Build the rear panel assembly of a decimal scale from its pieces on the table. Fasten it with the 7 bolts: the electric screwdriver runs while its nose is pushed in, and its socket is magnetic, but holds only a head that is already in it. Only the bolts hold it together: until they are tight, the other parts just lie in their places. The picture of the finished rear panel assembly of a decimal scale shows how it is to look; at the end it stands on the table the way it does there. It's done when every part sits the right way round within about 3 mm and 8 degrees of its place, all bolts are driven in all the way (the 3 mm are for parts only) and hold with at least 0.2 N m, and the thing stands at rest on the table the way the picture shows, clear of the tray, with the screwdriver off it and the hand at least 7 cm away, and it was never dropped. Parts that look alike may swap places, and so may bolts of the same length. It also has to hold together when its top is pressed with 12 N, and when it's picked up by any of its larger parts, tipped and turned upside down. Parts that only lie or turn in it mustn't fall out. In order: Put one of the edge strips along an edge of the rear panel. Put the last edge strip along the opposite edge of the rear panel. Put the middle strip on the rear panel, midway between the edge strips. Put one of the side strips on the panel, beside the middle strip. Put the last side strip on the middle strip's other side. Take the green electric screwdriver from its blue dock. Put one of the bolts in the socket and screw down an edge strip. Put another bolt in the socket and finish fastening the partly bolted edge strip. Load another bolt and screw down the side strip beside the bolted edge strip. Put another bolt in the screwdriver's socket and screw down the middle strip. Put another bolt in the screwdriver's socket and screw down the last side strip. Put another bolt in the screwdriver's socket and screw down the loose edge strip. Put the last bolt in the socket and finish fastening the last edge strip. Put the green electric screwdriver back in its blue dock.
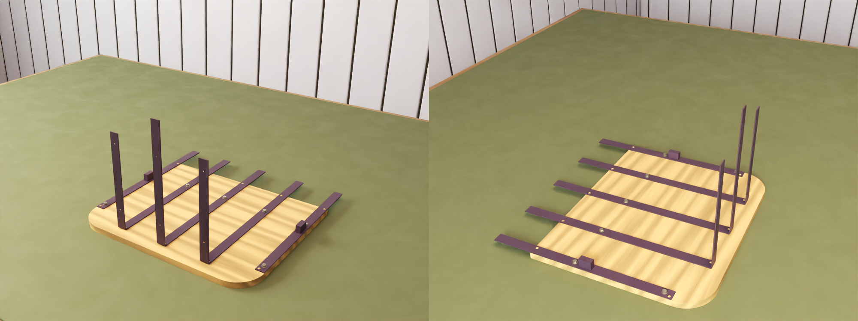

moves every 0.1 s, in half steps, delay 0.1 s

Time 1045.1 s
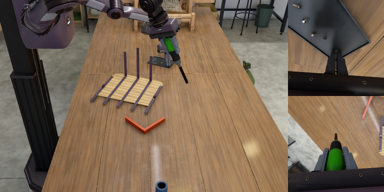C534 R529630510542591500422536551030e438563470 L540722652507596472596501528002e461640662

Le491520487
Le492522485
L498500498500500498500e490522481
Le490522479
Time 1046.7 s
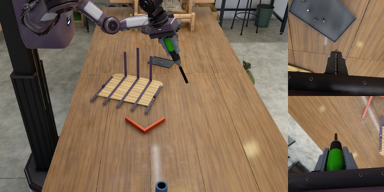C534 R529630510542591500422536551030e438563470 L541699646512598486599488505002e456654637

L504444446533548480500
L501468438533550478500e473524503
R490486515498496502500 L498488431533550478500
R480470534496490504500 L494498427533550476500
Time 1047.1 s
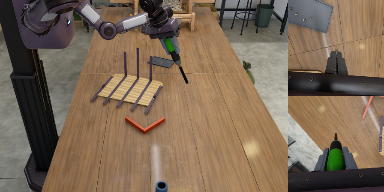C534 R529630510542591500421536550030e438562471 L542689634526597504591477465002e449659634

R469466559493486507500 L487500420531550473500e472520567
R457474580493482509500 L478498415529548473500
R449484591493478511500 L468494412527546475500
R447494594493476511500e523474547 L460488415525542477500
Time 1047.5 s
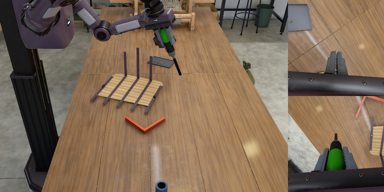C534 R522624524536593500414533538030e440557477 L539689615548587514566475430002e444662649

R444500598494476513500 L451484418523538476500
R444498600494476513500e522470557 L445480421521536476500
R444498602495476511500e514460568 L438478428519532478500
R444498602495476511500 L433478436518528480500
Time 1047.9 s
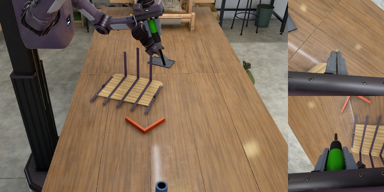C534 R510624545526596501405526520030e444549490 L528685597566574512539480410002e447656661

R442502600494474513500e520480571 L426482441518526480500
R443508596494474513500 L420490444516522482500
R450528587494474513500 L419508454516520484500
R455556575494472513500 L422528463514516485500
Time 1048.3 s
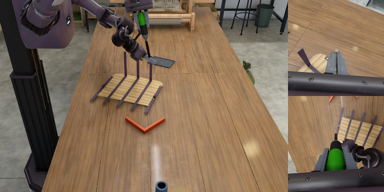C534 R498626567517599501401517500030e449547505 L511683584578562507518488402002e453650662

R466580554496472514500 L433550474511512489500
R476594533498474514500 L446566484511510493500
R484594520501476512500 L455568489509506495500
R486584516501480510500 L459562493506504497500
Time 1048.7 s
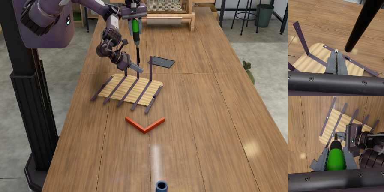C534 R492645578506600500402505479030e459555513 L497695580584554505509496400002e460644656

R488572513499484508500 L462552496506504497500
R491560511500488504500 L468546496504504496500
R493548507500494502500 L478540495502504498500
R496538500 L490534497
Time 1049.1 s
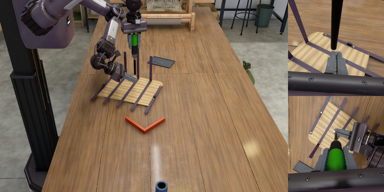C534 R490661581500600500405500469030e464562517 L490706578586552505506499400002e463643649

R498522498 L496520500
R498506498 L498506500
R498498500
hold
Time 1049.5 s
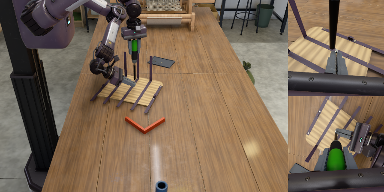C534 R490665581500600500405500468030e465564517 L490710578585552504505500400002e464642648

hold
hold
L498498500500500498500
hold
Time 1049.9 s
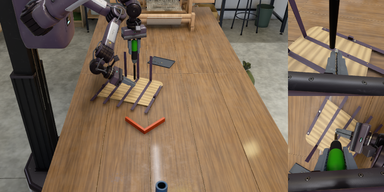C534 R490665581500600500405500468030e465564517 L490710578586552504505500400002e464642648

hold
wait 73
R499502494
R501508488e500500498
R501510488
